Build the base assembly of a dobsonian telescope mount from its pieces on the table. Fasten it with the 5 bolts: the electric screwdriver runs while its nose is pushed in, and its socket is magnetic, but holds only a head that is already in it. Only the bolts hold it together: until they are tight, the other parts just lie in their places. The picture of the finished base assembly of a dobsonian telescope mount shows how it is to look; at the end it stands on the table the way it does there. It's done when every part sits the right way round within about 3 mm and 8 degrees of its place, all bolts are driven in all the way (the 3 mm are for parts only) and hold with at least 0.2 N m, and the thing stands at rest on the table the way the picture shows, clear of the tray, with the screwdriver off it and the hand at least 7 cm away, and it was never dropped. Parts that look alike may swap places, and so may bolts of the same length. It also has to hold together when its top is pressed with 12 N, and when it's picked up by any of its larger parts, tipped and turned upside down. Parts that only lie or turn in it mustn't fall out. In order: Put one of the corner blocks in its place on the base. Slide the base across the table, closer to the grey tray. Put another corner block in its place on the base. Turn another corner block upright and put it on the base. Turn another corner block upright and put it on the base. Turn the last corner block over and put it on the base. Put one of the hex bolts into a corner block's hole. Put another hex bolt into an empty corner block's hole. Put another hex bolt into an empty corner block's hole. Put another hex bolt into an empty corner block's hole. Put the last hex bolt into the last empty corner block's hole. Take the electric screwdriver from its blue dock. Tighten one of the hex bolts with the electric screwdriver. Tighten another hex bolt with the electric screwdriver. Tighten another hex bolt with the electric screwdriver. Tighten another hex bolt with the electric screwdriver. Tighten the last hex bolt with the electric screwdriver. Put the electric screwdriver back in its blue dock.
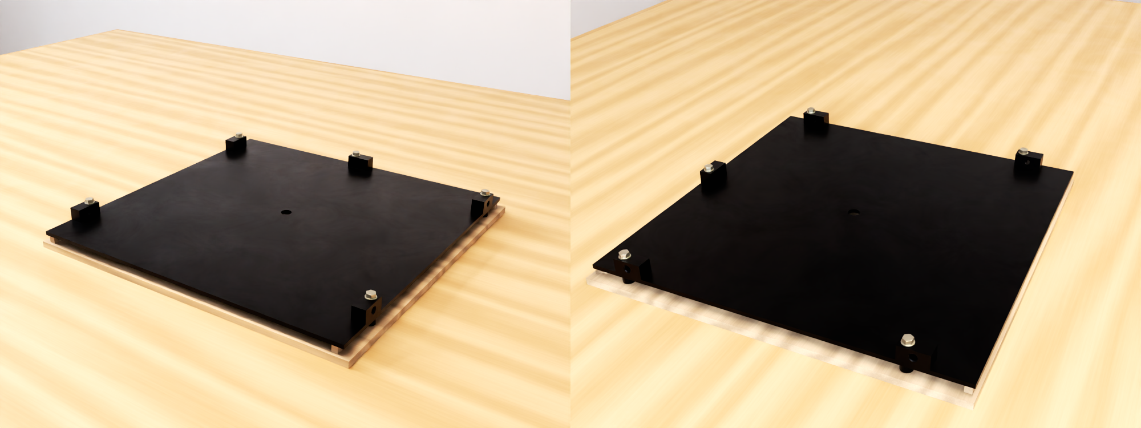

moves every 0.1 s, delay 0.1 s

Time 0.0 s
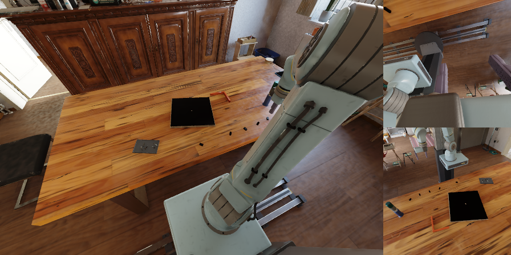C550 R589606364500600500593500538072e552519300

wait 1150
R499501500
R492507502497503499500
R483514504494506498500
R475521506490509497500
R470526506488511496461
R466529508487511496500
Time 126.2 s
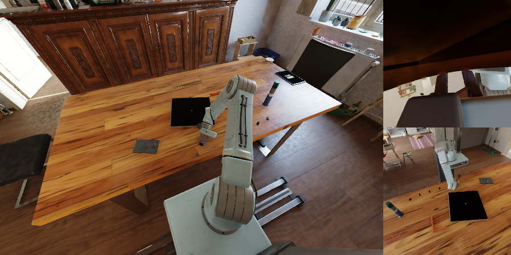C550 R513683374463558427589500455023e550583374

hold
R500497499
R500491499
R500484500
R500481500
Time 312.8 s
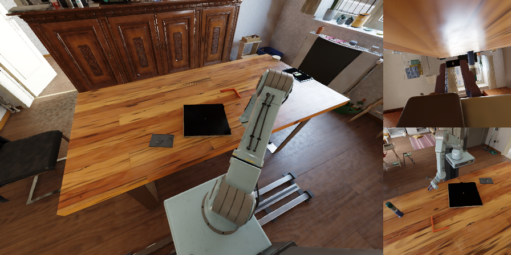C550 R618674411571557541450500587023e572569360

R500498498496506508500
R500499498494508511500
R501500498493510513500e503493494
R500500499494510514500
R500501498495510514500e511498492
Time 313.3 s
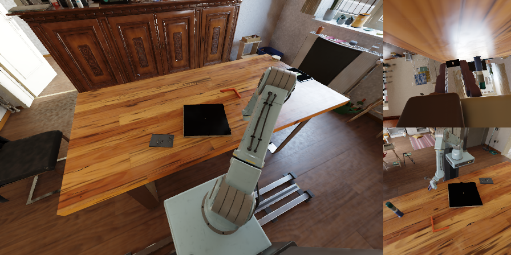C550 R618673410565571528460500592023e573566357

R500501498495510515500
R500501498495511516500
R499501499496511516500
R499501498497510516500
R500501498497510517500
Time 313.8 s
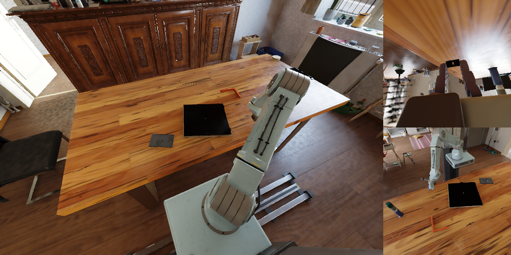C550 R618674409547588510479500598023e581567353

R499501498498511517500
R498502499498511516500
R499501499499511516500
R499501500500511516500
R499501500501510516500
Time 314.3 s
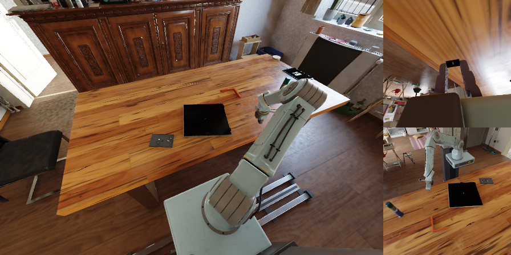C550 R617674409519598501499499600023e594573346

R498501500501510516500
R499501500501511516500
R499501501502511516500
R499501501503511516500
R499500501504511516500
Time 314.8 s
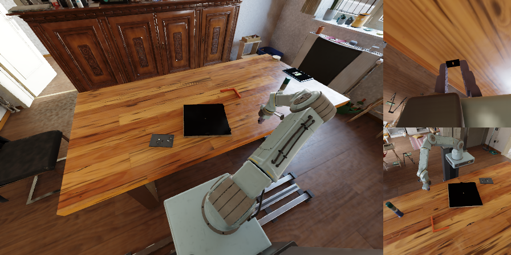C550 R617674409489599503519499598023e604581340

R499500501505511516500
R499500501505510515500
R500501502505510515500e519520483
R500501502506511515500
R500502502507511514500
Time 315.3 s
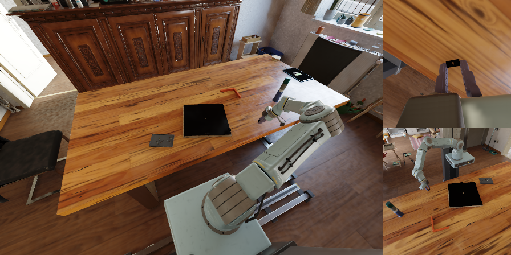C550 R616675410463592516538499593023e613590333

R499502502506508512500
R500502502504506509500
R501502500502504505500
R500500500
hold
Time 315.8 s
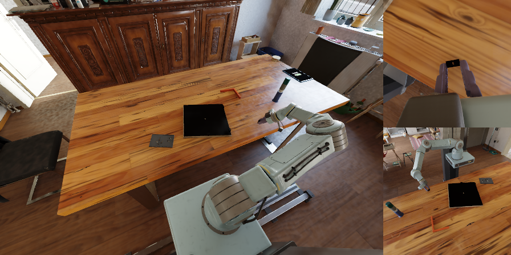C550 R616676410450581530550500586023e619598326

hold
hold
R500503500
R500509500
R500514500
R500513500
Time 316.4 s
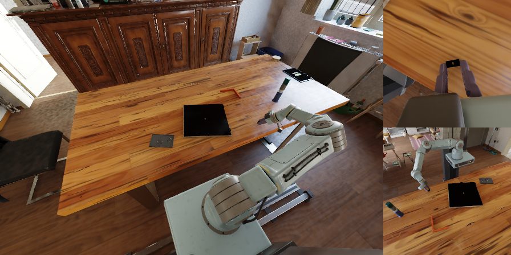C550 R616679410450581530551500586023e619599326

R500509500
hold
hold
hold
hold
R500500500500500500515
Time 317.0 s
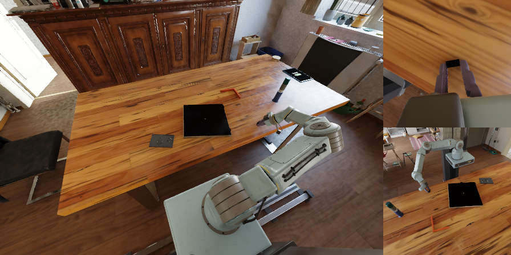C550 R616682410450581530551500586023e620602327

R500500500500500500504
R500500500500500500508
hold
R499500499
R499497498
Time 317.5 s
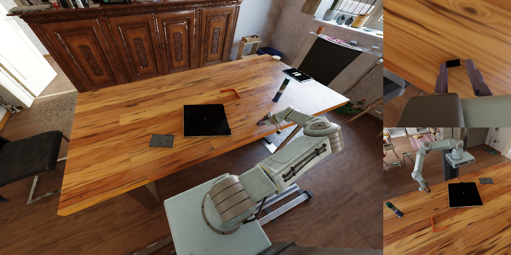C550 R616682410450581530551500586032e620602327

R499492499
R499488500
R500485500
R501488500
R500495500
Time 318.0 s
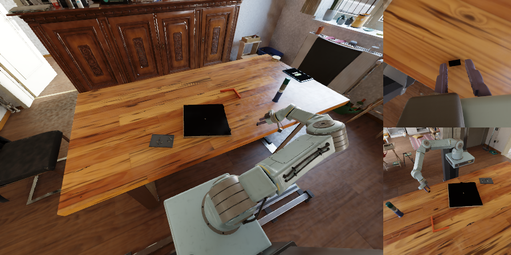C550 R616676410450581530551499586032e619598326

hold
hold
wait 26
R500498500499500497500
R499496500497500493500
R496495501494500489500
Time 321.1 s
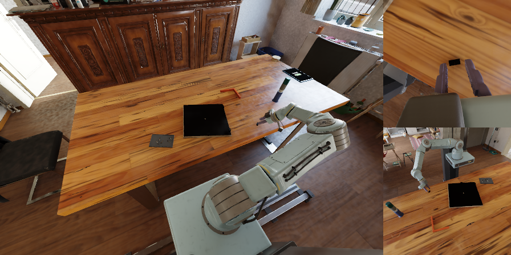C550 R616675410453583529551499586032e619597326

R495496501491500486504
R496496502490500483500
R497497502491500483500
R496498501491500483500
R496499501490500483497
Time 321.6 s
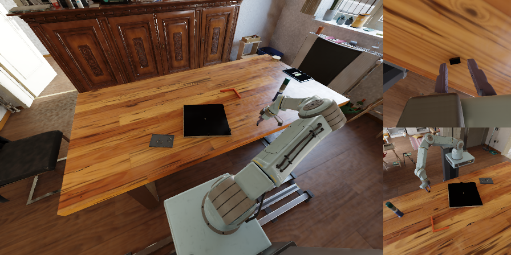C550 R614674411474595516551499586036e609583335

R496499502490499483500
R497499502490499483500
R497498502491500483500
R496498502491500483500
R496498502490500483500
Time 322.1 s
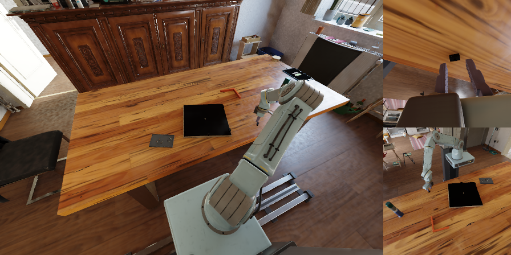C550 R612673412508600497550498586033e593574348

R496499502490500483500
R497498502490500483500
R496497502490500483500
R496498502490500483500e469510520
R496499501490500483500
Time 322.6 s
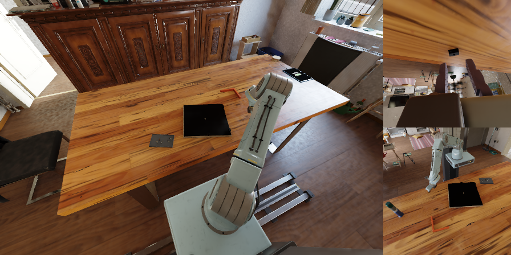C550 R610671413538590479550499586033e575574361

R496499501490500483500
R495498502490500483500
R495499502490500483500
R495500502490500484500
R496501502492500487500
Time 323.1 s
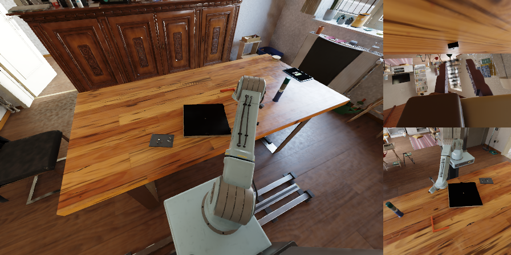C550 R608670414563569464550499587033e559581371

R497503501494500490500
R498503500496500493500
hold
hold
hold
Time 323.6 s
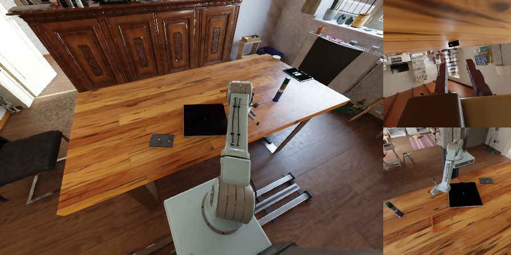C550 R607671414571557459550499586033e551589376

hold
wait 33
R504503499
R510507496
R515511494
R516514494
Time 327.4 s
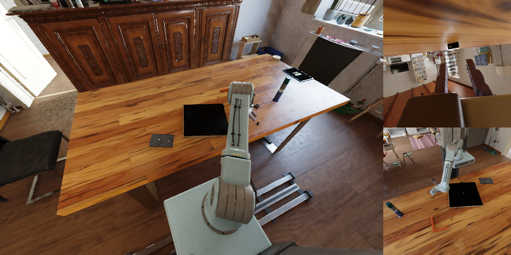C550 R610673413571557459550500586033e552590376

R514515495
R511515495
R506512497500500501500
R502510499
R500505500
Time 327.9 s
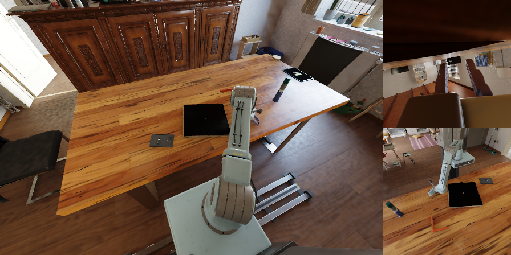C550 R615680410570558459550500586033e556595376

hold
hold
R500501500
hold
R500500500
hold
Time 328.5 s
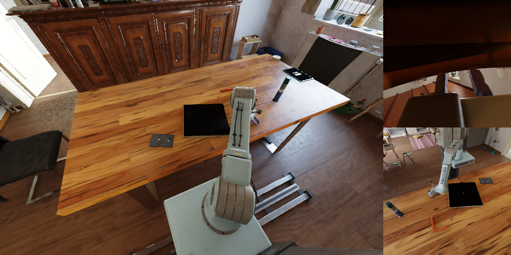C550 R615681410570558459550500586033e557596376

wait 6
R500500501
R500500502500500500467
hold
hold
hold
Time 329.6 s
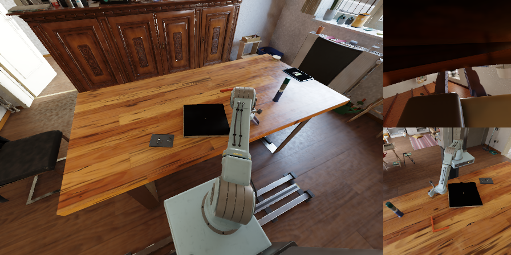C550 R615681411570558459550500586023e557596376

hold
hold
R501499500
R501494500
R501489500
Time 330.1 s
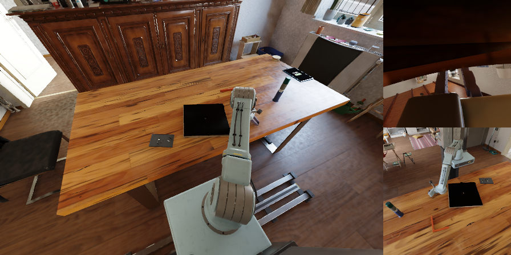C550 R615681411570558459550500586023e557596376

R500484500
R500482500e502486496
R500488500
R500495500
hold
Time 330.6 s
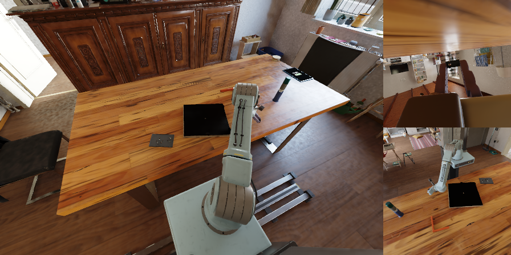C550 R615673411570558459550500586023e557590375

R500500500
hold
hold
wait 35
R497497501501500501500
R489491503502499503500
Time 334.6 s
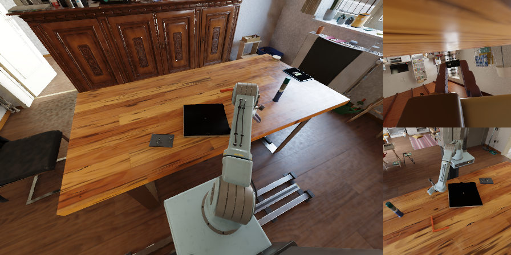C550 R615673411570558459550500586023e557590375

R477486507504497507500
R464486511506495512500
R455489514507494515500
R451492515508494516500
R450493516508494516500
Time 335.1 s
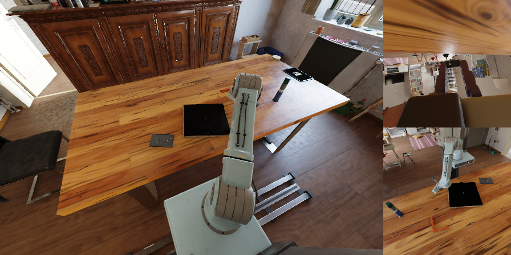C550 R598667416561574471543500590023e554578371

R450494516507494517500
R450496517506494517500
R450498516506494518500e506490494
R449499515506494518500
R448499515506494518500
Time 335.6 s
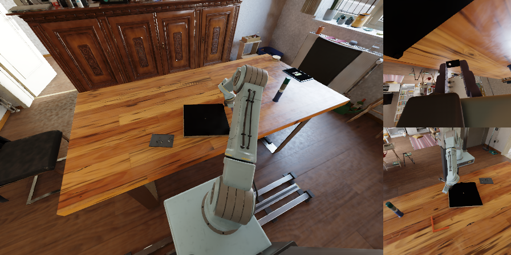C550 R571665425537592487532500595023e553570367

R449499514505494518500
R450498513505494518500
R451499513505494518500
R450500514504494518500
R450500515503494518500
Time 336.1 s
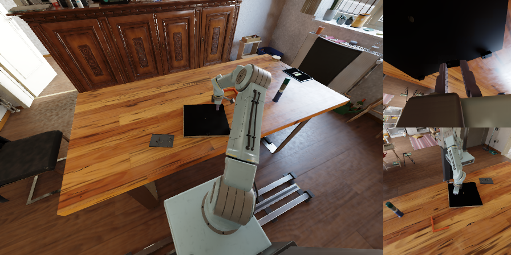C550 R544664433506600499521499598023e555569366

R449501516503493519500e507521508
R448503516503493519500
R449504515502494518500
R448503515501494519500
R448504515501494519500
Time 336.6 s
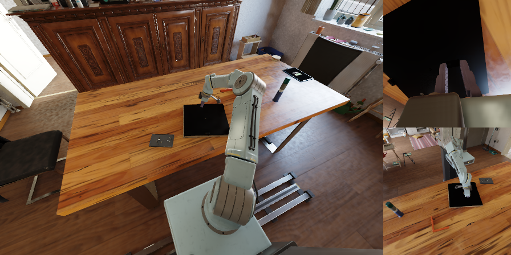C550 R516664442473596503509500600023e557579371

R449505514501494519500
R450507513501494518500
R458510511500495515500
R469513508500497511500
R483512504500498506500
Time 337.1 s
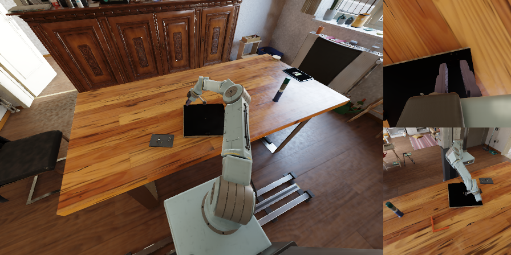C550 R491668448445584499498500600023e551597378

R494507502500499503500
hold
R501500500
hold
hold
hold
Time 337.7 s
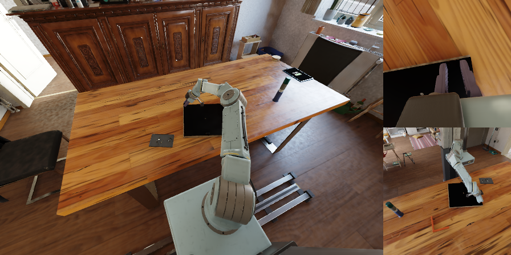C550 R488670449442581499497499600023e549603379

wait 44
R500502500
R499509499
R499514499
R499514499
R500511499
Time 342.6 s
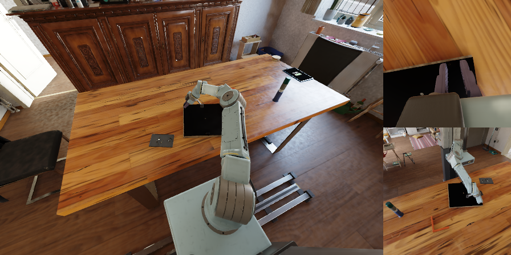C550 R488674449442581499497499600023e549605379

R500507500
R501504501
R500503500
R500503500
hold
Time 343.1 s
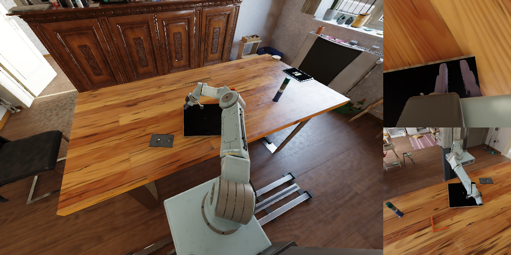C550 R488677449442581499497499600023e548607380

hold
R499501499
R499500499
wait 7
R499500500
hold
R499500500500499500514
R499500500500499500504
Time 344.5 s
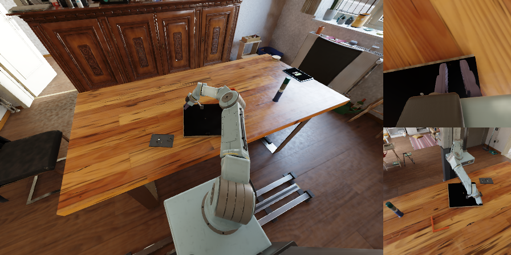C550 R488677449442581499498500600023e548607380

R500500500500500500505
R501500498
R500497498
R500493499
R500489500
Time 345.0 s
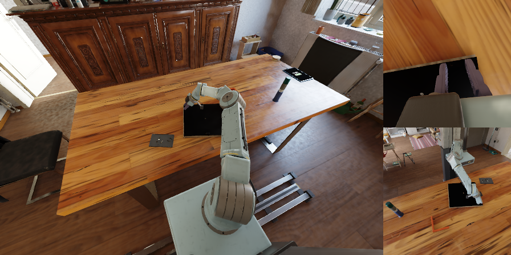C550 R488676448442582499497500600033e549606379

R500486499
R500487499
hold
hold
hold
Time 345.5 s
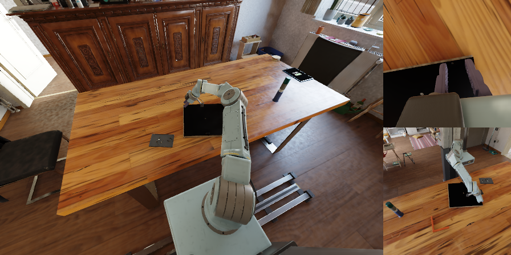C550 R488671448442582499497499600032e549602379

hold
hold
R500500500
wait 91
R499498498500501499500
R497493494500502495500e501486498
R494490489500503491500
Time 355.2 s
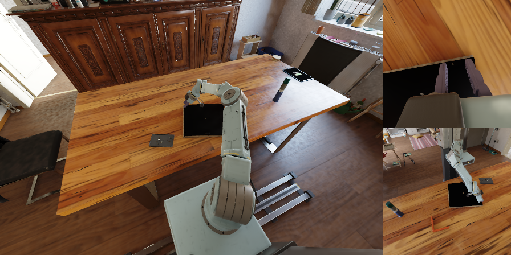C550 R487670447443582499498500600032e549601379

R491492484500505487500
R489496480500507483482
R488496478499507482500
R488497478499507482500
R488498478498507482500
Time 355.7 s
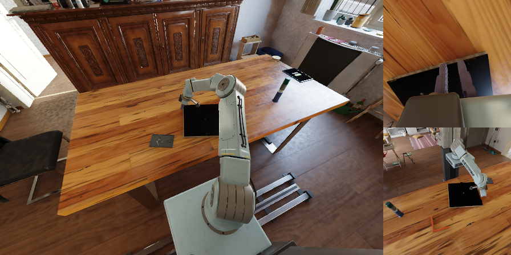C550 R482668438468595503509500600013e541585376

R488498477498507482500
R489499477498507482500
R488499476497507483500
R488500477496507483500
R488500477495507482500
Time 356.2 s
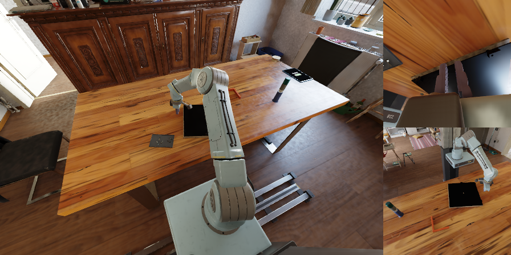C550 R476667425499600501523500597014e520572371

R488499477495507482500
R488499476495507483500
R488501476494508483500
R488502477493508483500
R487502476493507483500
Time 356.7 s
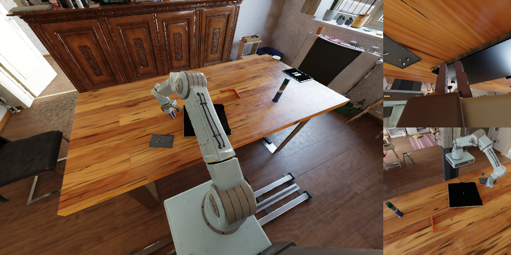C550 R469667413530595489536500593014e499573367

R488501475493507483500
R487502474492507484500
R488503475491507484500
R488504476491507484500
R487505476491507484500
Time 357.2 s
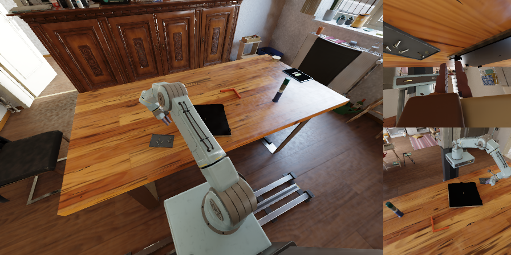C550 R463668400553579470549500587014e482583363

R488507477491507485500
R490509480492506488500
R492510485494504491500
R494509490496503494500
hold
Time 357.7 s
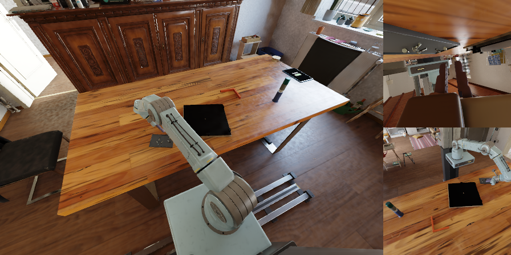C550 R457672389565561454557500582014e470598360

R500502499
hold
hold
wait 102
R501500500
R505503496
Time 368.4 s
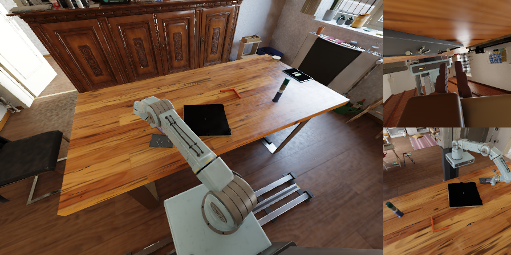C550 R457673389565560453558500581014e468601359

R511506492499499500500
R514508489499498500500
R513509489500497500500
R512511490
R511512492500498499500
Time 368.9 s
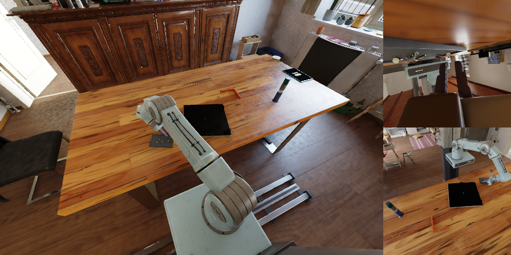C550 R463677384567559455556500583014e471596360

R507511495
R502509497500500500500
hold
hold
R500500501
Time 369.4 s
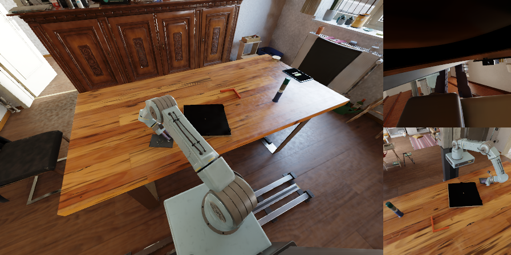C550 R465681382568559455555500584014e472597361

hold
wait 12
R501500500
R501500500500500500486e504501502
hold
hold
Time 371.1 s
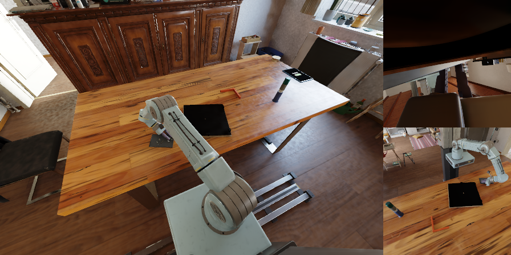C550 R465681382568559456555500584011e472596361

R500500500
hold
hold
R500499500
R500494499
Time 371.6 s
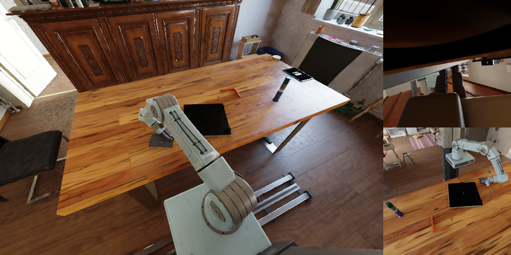C550 R465680382568559455555500584008e473596361

R500489499
R499484500
R499483501
R500489501
hold
